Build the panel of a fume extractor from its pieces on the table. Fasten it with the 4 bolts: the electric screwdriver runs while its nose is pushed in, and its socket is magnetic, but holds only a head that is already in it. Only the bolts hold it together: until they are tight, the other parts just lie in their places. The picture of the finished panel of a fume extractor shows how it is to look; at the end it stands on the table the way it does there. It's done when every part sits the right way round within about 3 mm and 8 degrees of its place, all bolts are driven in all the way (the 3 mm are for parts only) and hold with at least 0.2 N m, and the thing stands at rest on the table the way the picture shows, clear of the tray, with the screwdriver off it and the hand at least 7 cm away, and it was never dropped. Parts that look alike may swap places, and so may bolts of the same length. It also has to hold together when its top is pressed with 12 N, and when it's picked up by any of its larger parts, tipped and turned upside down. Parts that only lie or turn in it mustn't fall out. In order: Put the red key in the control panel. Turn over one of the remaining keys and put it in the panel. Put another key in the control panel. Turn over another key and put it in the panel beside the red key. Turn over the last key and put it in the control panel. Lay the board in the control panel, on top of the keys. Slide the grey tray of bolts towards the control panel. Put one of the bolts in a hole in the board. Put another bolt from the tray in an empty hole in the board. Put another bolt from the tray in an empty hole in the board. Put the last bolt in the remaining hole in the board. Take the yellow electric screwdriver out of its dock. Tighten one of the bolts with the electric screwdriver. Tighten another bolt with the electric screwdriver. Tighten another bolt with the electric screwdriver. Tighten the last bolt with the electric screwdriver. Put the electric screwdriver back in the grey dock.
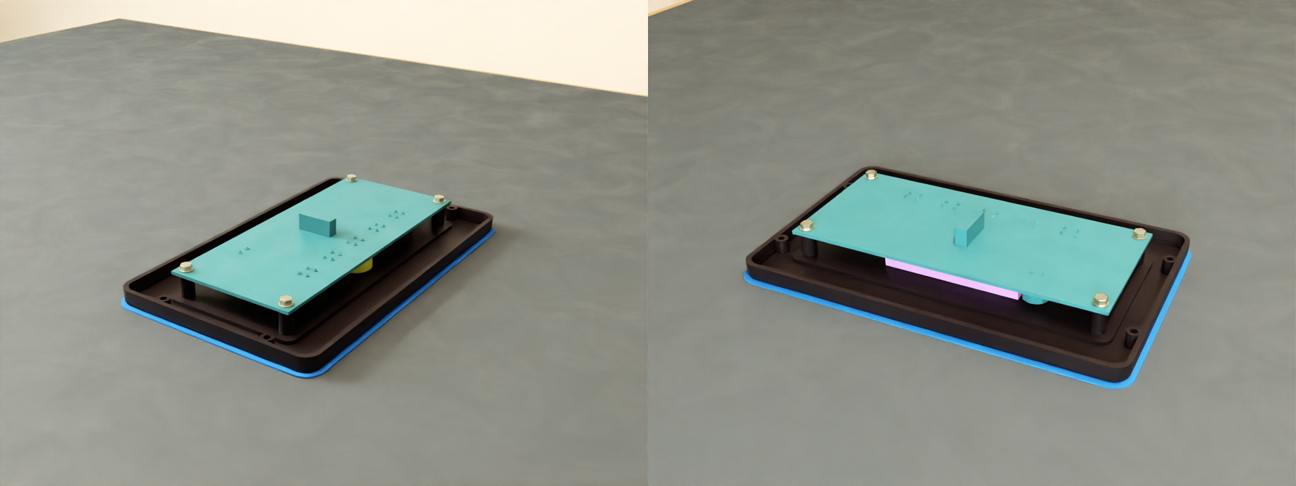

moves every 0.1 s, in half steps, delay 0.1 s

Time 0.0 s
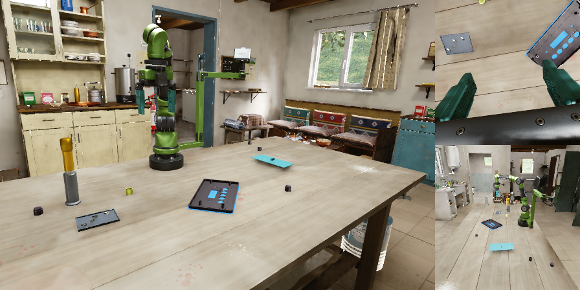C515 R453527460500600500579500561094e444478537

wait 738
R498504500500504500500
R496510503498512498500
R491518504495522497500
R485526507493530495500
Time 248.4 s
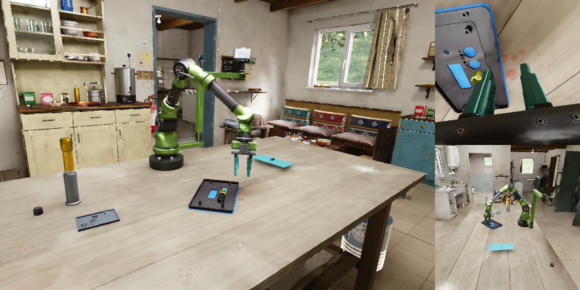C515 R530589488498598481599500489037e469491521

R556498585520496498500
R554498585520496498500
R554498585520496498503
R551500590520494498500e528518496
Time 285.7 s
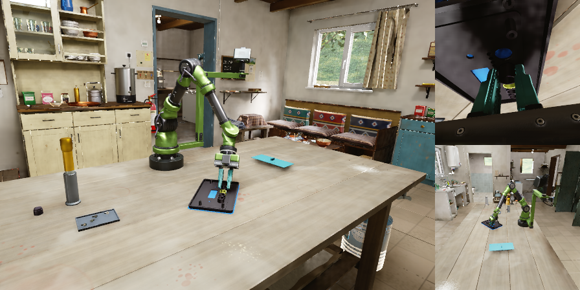C515 R511602484491587451599500483023e474489528

R500504500
hold
hold
hold
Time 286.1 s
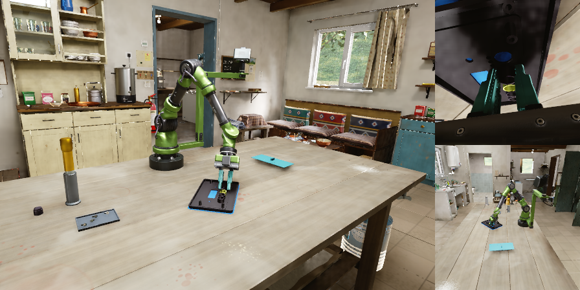C515 R512603484491587451599500483023e474490527

hold
hold
hold
hold
R498500500500500500515
R498500500500500500508
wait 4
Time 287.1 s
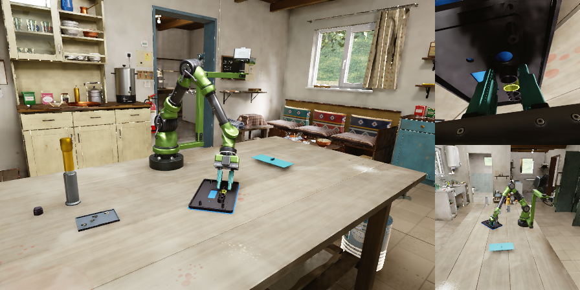C515 R511603484491587451599500483031e474490527

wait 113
R502494502
R500486502
R498472500500502500500
R495462495498504500504
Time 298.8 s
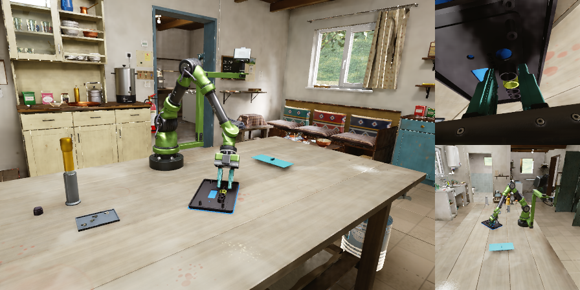C515 R511601484491587451598500483031e474489528

R485452487496512501500
R469448476494522501500
R448448463492534502500
R434452456491544504500
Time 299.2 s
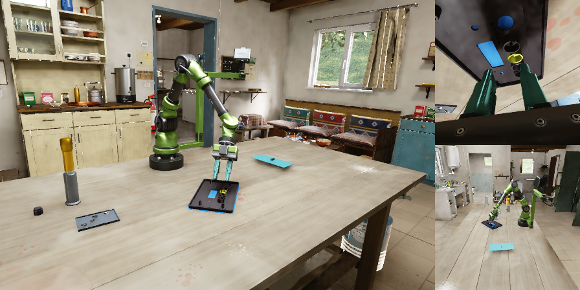C515 R507591480485585449596500471035e468485532

R427458449489550506500
R422462444489554506500
R421464442489554508500e495508476
R424462444490554510506
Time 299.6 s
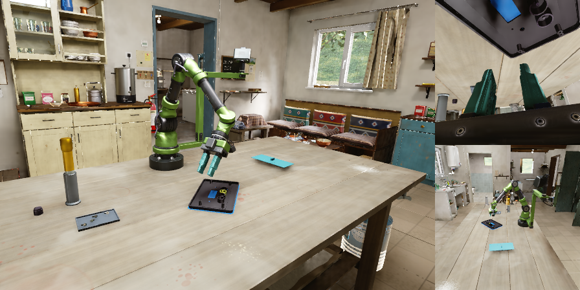C515 R490582469463580453578500438035e466484532

R426462445490554512500
R426462447492554512504
R424462446492554512500
R422462444494554511500
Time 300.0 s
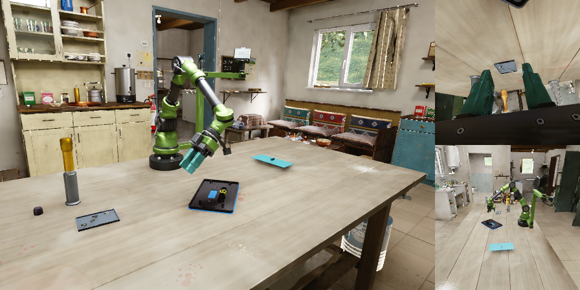C515 R474573457440574468547500412041e466487526

R421460440496552513500
R425460441496550513500
R438466453496542511500
R455474466498532509500
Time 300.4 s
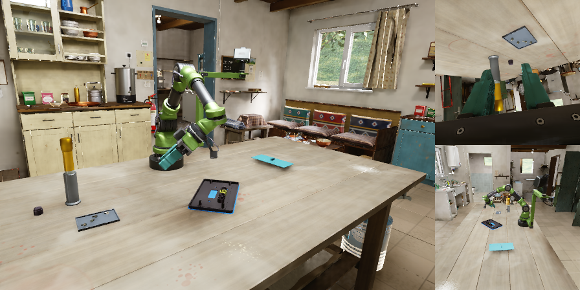C515 R458565445426567492510500401039e469495515

R469484478499520506505
R481490485501512504500
R491496494
R498500498500502502497
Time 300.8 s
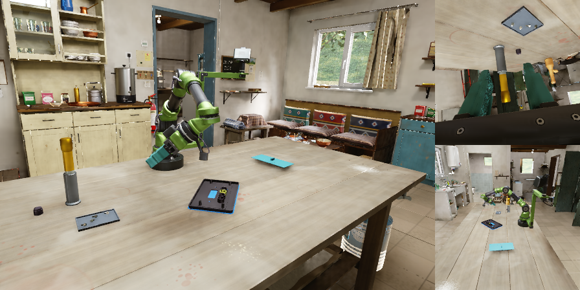C515 R452562441424564503496500400044e470501509

hold
hold
hold
hold
hold
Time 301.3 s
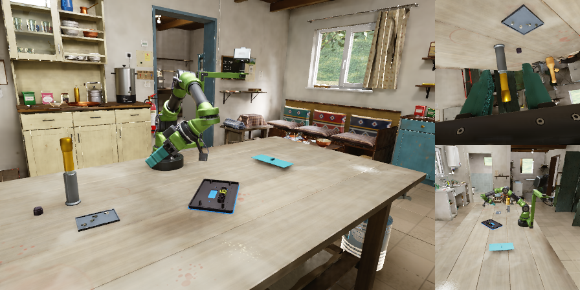C515 R452562441423564503496500400042e470501508

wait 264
R493500497
R485502495500502500500
R468506492500506498500
R453512487500508498500
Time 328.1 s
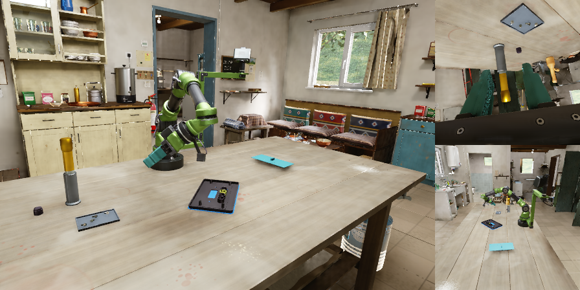C515 R450562440423564504495500400042e469501508

R432516485500510500500e467506478
R415520484500512500500
R402524481500514498500
R397526476500516498500
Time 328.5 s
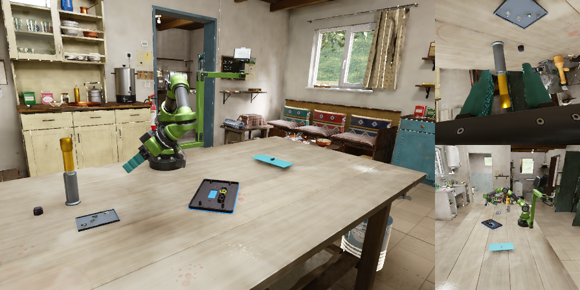C515 R434566437424565510487500401042e463503504

R399528475500516498500
R405526476498516498500
R408524478498516498500
R408522478500516500500
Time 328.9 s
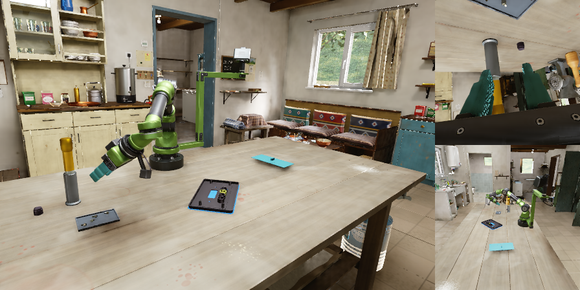C515 R413572432427566519474500403042e454509496

R408524478500516500500
R408526478500514498500
R407526486498512498500
R408526498498510500500
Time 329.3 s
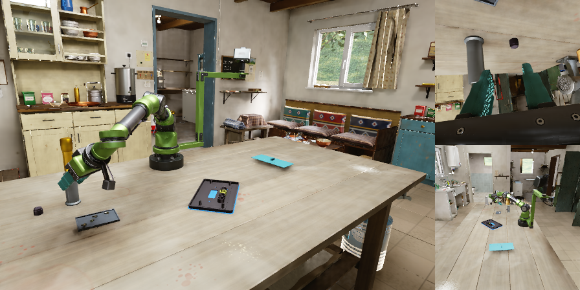C515 R393577427431566528463500407042e444522488

R411532512500506500500
R415538525
R424540529e457488509
R434538527498500500500
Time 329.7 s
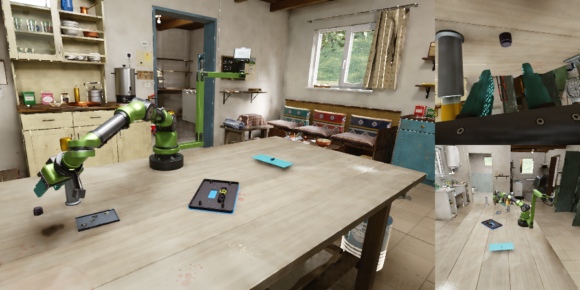C515 R374584431432567531459500409042e434528486

R449534520
R466532515
R484526509
R493516504
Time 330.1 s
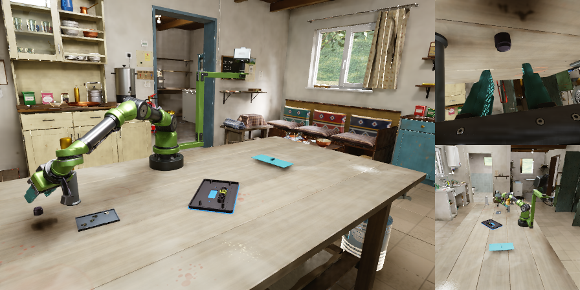C515 R364592435432567530459500409042e427527487

R500508500
hold
hold
hold
hold
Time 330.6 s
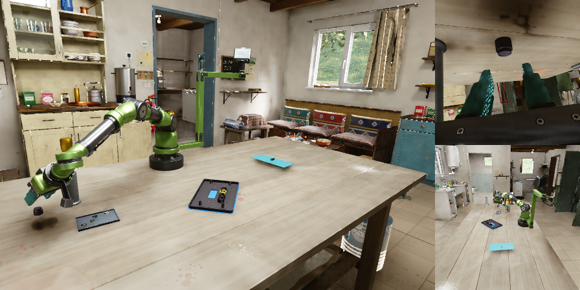C515 R364593435432567530459499409042e427528487

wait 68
R498502500
R498506500
R498514502
R498528502
R498540502
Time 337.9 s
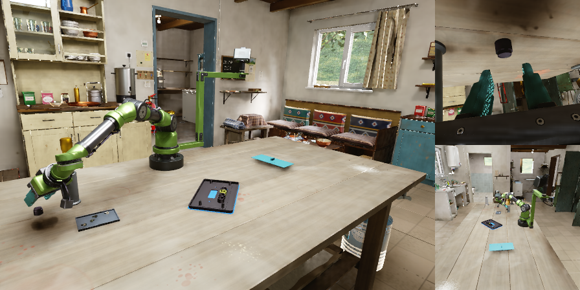C515 R364595435432567530459499409042e427529487

R498540502
R498530500
R498520500
R500510500
